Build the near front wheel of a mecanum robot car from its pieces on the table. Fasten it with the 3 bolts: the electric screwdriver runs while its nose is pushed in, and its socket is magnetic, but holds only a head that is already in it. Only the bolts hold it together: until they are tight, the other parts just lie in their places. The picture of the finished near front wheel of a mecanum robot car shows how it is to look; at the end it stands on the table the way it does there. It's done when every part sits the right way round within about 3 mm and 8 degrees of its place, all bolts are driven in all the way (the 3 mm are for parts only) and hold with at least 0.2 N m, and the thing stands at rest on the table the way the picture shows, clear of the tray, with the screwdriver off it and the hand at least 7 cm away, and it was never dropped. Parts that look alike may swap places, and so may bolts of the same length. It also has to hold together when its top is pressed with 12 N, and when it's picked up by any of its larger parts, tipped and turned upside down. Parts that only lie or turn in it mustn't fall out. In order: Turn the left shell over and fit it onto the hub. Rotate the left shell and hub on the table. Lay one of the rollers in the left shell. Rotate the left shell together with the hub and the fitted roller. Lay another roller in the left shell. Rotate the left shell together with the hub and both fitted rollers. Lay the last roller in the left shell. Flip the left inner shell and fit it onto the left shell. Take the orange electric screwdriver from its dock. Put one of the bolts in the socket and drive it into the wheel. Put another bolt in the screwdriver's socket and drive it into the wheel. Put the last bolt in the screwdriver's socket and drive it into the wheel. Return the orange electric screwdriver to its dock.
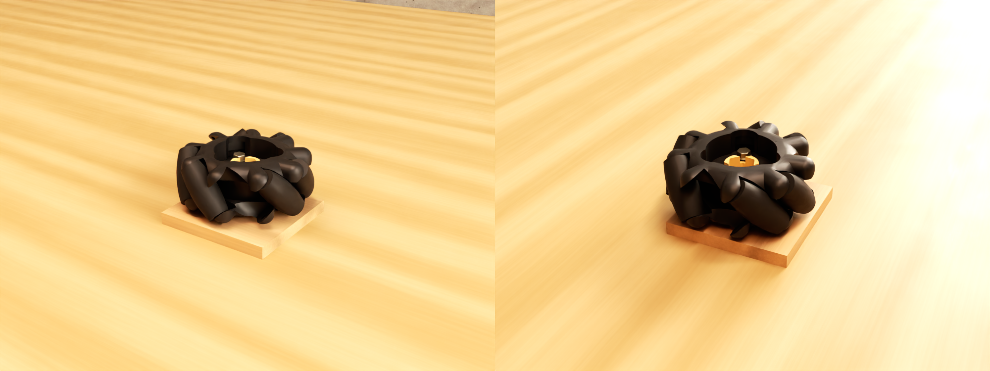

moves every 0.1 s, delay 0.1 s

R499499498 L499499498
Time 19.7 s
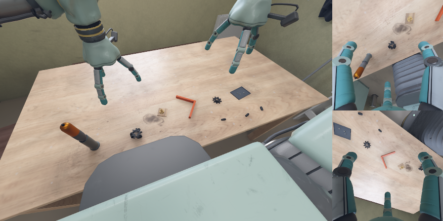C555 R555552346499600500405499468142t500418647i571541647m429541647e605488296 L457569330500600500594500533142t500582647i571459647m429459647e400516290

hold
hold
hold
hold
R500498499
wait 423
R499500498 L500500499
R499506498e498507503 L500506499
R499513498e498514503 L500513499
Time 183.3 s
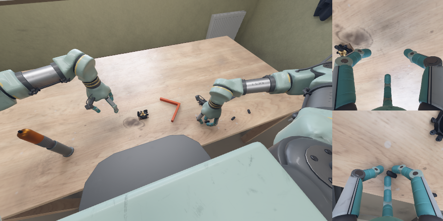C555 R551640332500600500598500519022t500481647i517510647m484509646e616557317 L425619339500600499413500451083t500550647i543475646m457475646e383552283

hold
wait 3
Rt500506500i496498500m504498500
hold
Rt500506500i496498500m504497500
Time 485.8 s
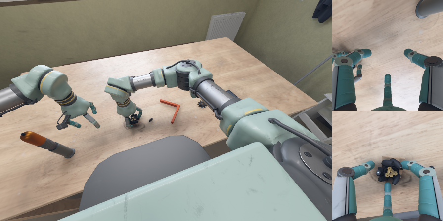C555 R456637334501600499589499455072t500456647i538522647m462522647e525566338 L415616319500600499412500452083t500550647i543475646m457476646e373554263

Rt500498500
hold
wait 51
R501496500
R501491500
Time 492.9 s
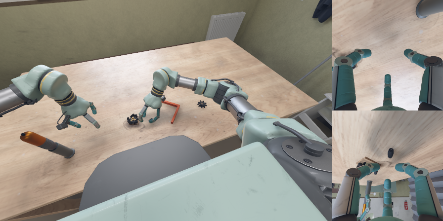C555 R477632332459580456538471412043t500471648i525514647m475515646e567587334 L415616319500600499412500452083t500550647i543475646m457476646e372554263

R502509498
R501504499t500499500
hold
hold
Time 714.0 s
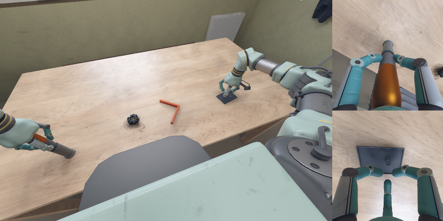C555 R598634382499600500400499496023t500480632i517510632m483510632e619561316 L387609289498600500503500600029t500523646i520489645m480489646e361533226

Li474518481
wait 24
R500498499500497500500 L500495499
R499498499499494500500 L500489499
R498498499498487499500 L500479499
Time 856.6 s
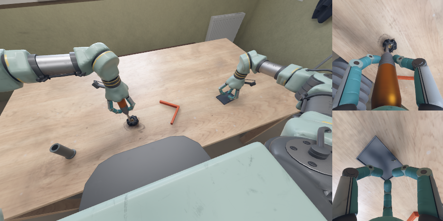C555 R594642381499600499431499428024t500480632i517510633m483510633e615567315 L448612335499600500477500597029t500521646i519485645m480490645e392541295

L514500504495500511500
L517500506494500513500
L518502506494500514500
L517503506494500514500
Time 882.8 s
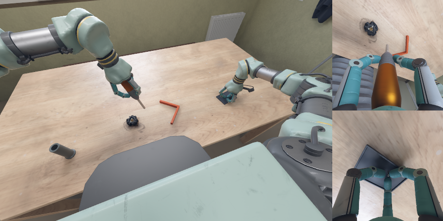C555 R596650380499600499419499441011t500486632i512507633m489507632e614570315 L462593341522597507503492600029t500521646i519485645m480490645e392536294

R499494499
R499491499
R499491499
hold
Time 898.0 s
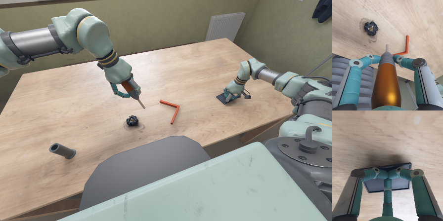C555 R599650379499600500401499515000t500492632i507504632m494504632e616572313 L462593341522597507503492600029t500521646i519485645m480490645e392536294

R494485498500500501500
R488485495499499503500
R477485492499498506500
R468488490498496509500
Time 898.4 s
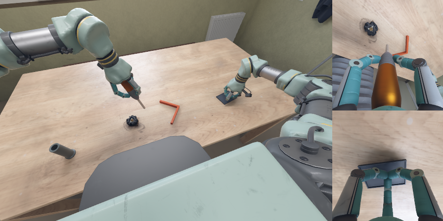C555 R596646379497600500401497514000t500492632i507504632m494504632e616570312 L462593341522597507503492600029t500521646i519485645m480490645e392536294

R459491487497495512500
R453493486496494514500
R448494485496494515500
R447495485496494515500
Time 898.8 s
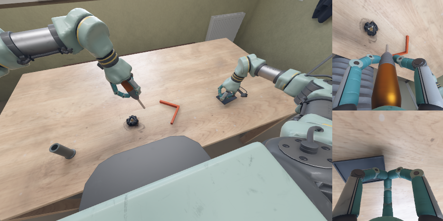C555 R583644375484599496402484509000t500492632i507504632m494504632e616570312 L462593341522597507503492600029t500521646i519485645m480490645e392536294

R447495485496494515500
R447494485497494516500
R447494484497494516500
R447495484497494516500
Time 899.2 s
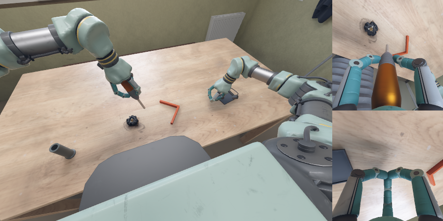C555 R565642370467594490405468503000t500492632i507504632m494504632e615573313 L462593341522597507503492600029t500521646i519485645m480490645e392536294

R447495484498494516500
R447495484498494516500
R447494485498494516500
R447494485498495516500
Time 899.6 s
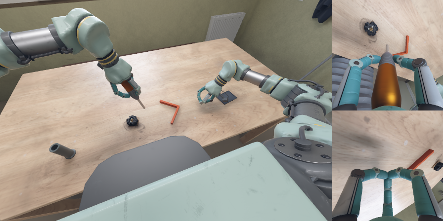C555 R547641365452586485413451498000t500492632i507504632m494504632e612577315 L462593341522597507503492600029t500521646i519485645m480490645e392536294

R446495485498495517500
R446495485499495517500
R447495485499495517500
R447495485499495516500 Li472522479
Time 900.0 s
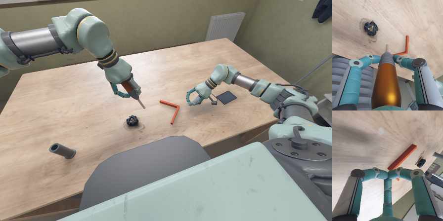C555 R528639361438575480424435494000t500492632i507504632m494504632e608584317 L462593341522597507503492600029t500521646i519485645m480490645e392536294

R447496485499496516500
R447496484500496516500
R447496484500496517500
R447496484500496517500
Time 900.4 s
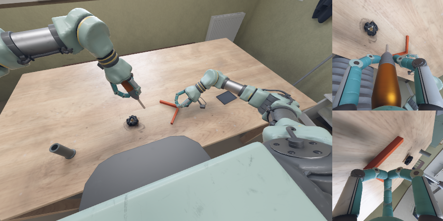C555 R511638356426563475437423491000t500492632i507504632m494504632e602591318 L462593341522597507503492600029t500521646i519485645m480490645e392536294

R447495485500497517500e470532500
R447496485500497516500
R448495485500497515500
R451496485500498513500
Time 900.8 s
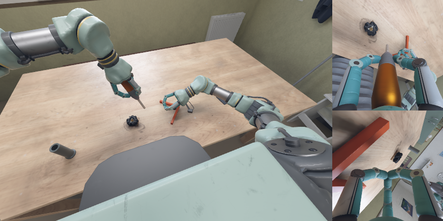C555 R493637351417547472454412489000t500492632i507504632m494504632e593601318 L462593341522597508503492600029t500521646i519485645m480490645e392536294

R455495486500498510500
R459495486500499507500
R466495488
R472496489501500502500
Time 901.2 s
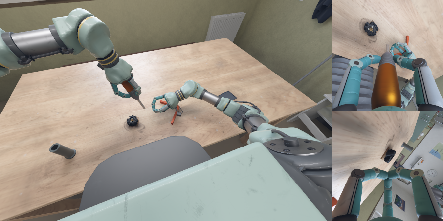C555 R478636347412538470464407488000t500492632i507504632m494504632e584609318 L462593341522597507503492600029t500521646i519485645m480490645e392536294

R480496492
R486497494
R492497496
hold
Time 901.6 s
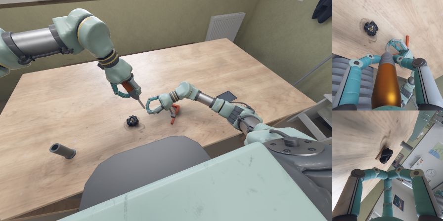C555 R471635345412537470465407488000t500492632i507504632m494504632e579611319 L462593341522597507503492600029t500521646i519485645m480490645e393536294

R498498498
hold
hold
hold
hold
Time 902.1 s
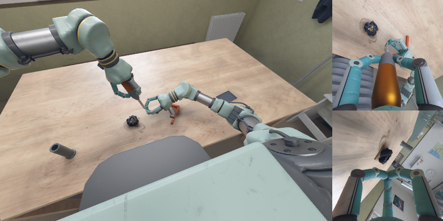C555 R470635345412537470465407488000t500492632i507504632m494504632e578611319 L462593341522597507503492600029t500521646i519485645m480490645e392536294

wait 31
Li471521478
hold
hold
hold
hold
hold
hold
hold
hold
hold
hold
hold
hold
L500498499500501500500
R500497498 L500497500499503500500
R500494497 L501497502499507501500
R499491496 L501497505498512501500
R499489496 L502497506497515502500
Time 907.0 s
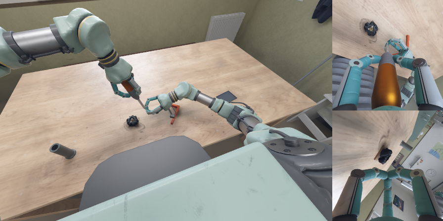C555 R471634344412537470465407488000t500492632i507504632m494504632e579611319 L462593341522597506506492600029t500521646i519485645m480490645e393536295

R499488496 L501497506497514502500
R499489497 L501497505498511502500
R498491497 L500497502499507501500
R498493498 L500497500
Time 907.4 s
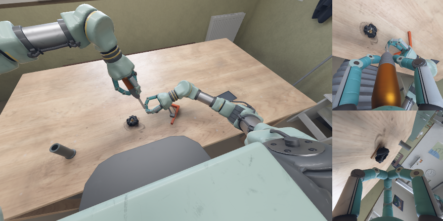C555 R470631344412537470465407488000t500492632i507504632m494504632e579610320 L463593344521598499522496598029t500521646i519485645m480490645e397534297

hold
hold
hold
hold
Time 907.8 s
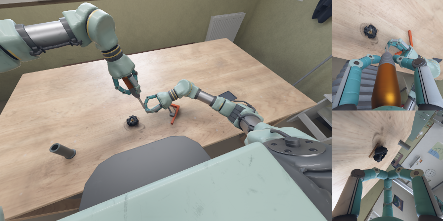C555 R470630344412537470465407488000t500492632i507504632m494504632e579609320 L463593344520598498525496597029t500521646i519485645m480490645e398534298

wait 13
Lm528513483
hold
hold
R500498498
R500497499
hold
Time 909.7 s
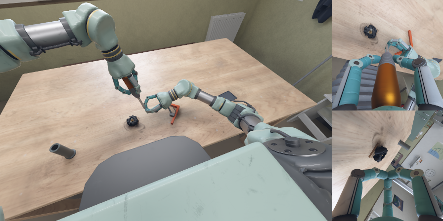C555 R470630343412537470465407488000t500492632i507504632m494504632e579610320 L463593344520598498525496597029t500521646i519485645m480490645e398534298

R500497499
R500497499 Lm527514483
hold
R499497499
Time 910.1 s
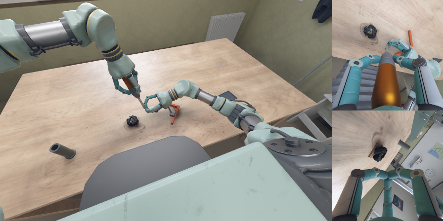C555 R470629344412537470465407488000t500492632i507504632m494504632e579609320 L463593344520598498525496597029t500521646i519485645m480490645e398534298

hold
R499497498
hold
hold
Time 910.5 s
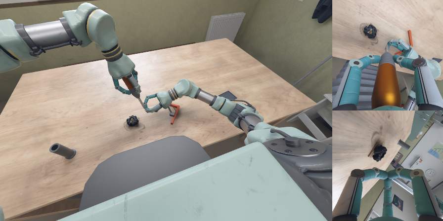C555 R470629343412537470465407488000t500492632i507504632m494504632e579609320 L463593344521598498525496597029t500521646i519485645m480490645e398534298

R500498499
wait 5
Li472522478
Lt499476487
Lt499476487
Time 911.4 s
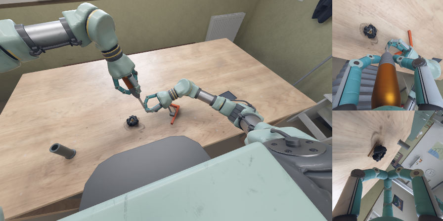C555 R470629344412537470465407488000t500492632i507504632m494504632e579609320 L463593344521598499525496597029t500521646i519485645m480490645e398534298

Lt499476487
Lt499476487
Lt499476487
Lt499476487
Lt499476487
Lt499476487
Lt499476487
Lt499476487
Lt499476487
Lt499476487
Lt499476487
Lt499476487
Lt499476487
Lt499476487
Lt499476487
Lt499476487i471521478
Lt499476487
Lt499476487
Lt499476487
Lt499476487
Lt499476487
Lt499476487
Lt499476487
Lt499476487
Lt499476487
Lt499476487
Lt499476487
Lt499476487
Lt499476487
Lt499476487
Lt499476487
Lt499476487
Lt499476487
Lt499476487
Lt499476487
Lt499476487
Lt499476487
Lt499476487
Lt499476487
Lt499476487
Lt499476487
Lt499476487
Lt499476487
Lt499476487
Lt499476487
Lt499476487
Lt499476487
Lt499476487
Lt499476487
Lt499476487
Lt499476487
Lt499476487
Lt499476487
Lt499476487
Lt499476487
Lt499476487
Lt499476487
Lt499476487
Lt499476487
Lt499476487
Lt499476487
Lt499476487
Lt499476487
Lt499476487
Lt499476487
Lt499476487
Lt499476487
Lt499476487
Lt499476487
Lt499476487
Lt499476487
Lt499476487
Lt499476487
Lt499476487
Lt499476487
Rt500502498i497499497m503498497 Lt499476487
Rt500494500i504503499m495502499 Lt499476487
Rt500484501i513508500m486508500 Lt499476487
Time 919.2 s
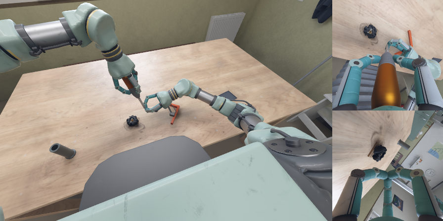C555 R470629343412537470465407488000t500492632i507504632m494504632e579609320 L463593344521598499525496597029t500521646i519485645m480490645e398534298

Rt500482502i517510501m483510501 Lt499476487
Rt500485502i514508501m486508501 Lt499476487
Lt499476487
Rt500497500 Lt499476487
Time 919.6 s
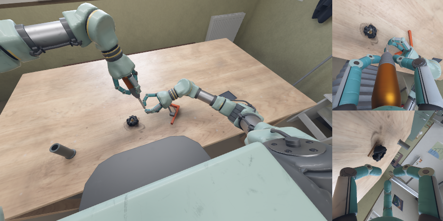C555 R470629344412537470465407488033t500475634i521512633m479512633e579609320 L463593344521598498525496597029t500521646i519485645m480490645e398534298

Rt500499499 Lt499476487
Lt499476487
Rt500500499 Lt499476487
Lt499476487
Lt499476487
L499497498t499476487
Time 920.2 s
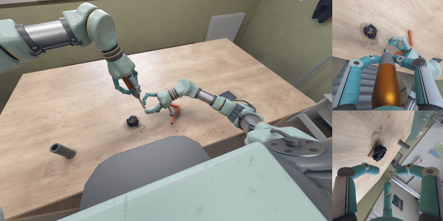C555 R470629344412537470465407488040t500472633i524514633m476514633e579609320 L463593344520598498525496597029t500521646i519485645m480490645e398534298

L497497497500500501500t499476487
R501499499 L494500494500500503500t499476487
R504499500 L490507490501500507500t499476487
R510499502 L486514486501500510500t499476487
R517500505 L483521482501500513500t499476487
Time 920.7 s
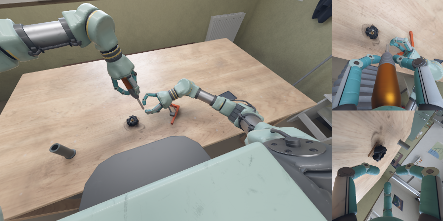C555 R470629344412537470465407488040t500472633i524514633m476514633e580609320 L461593343518598499525497597029t500521646i519485645m480490645e398533297

R524500506500500499500 L483523482501500513500t499476487
R529499506502500495500 L485524484501500511500t499476487
R532496502504500489500 L488521488501500508500t499476487
R533494498507500481500 L492519492500500505500t499476487
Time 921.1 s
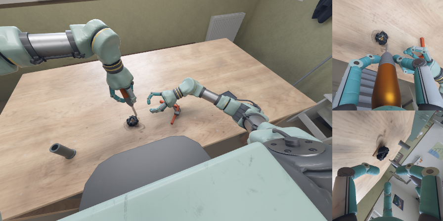C555 R477629346413538470464408487040t500472633i524514633m476514633e584607319 L456601338504600500525499597029t500521646i519485645m480490645e397533297

R534492494509500473500 L496515495t499476487
R535491492511500468500 L498510497500500501500t499476487
R535491491512500465500 L499505498t499476487
R535491490512500465500 Lt499476487
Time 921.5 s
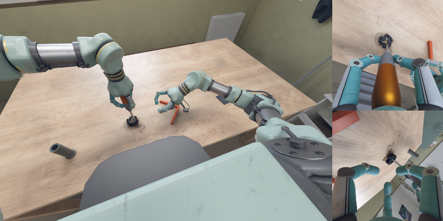C555 R489628345426562475441422479040t500472633i524514633m476514633e593595323 L454608336499600500525500597029t500521646i519485645m480490645e397535297

R535491490512500464500 Lt499476487
R535491490513500464500 Lt499476487
R534491490513500464500 Lt499476487
R533492490512499465500 Lt499476487
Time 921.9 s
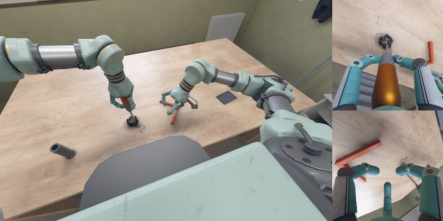C555 R502627342457589486416455471040t500472633i525514633m476514633e594580330 L453608336499600500525500597029t500521646i519485645m480490645e397536297

R529493491510500469500 Lt499476487
R523494492508500476500 Lt499476487
R515495494505500484500 Lt499476487
R508497496503500491500 L500498498t499476487
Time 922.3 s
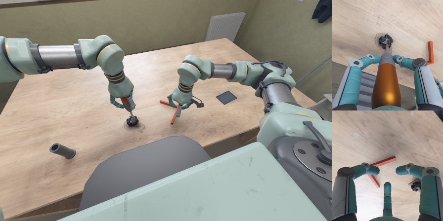C555 R513625340491600498406491467040t500472633i525514633m476514633e588570336 L453608336499600500525500597029t500521646i519485645m480490645e397536297

Lt499476487i472522478
Lt499476487
Lt499476487
Lt499476487m527513483
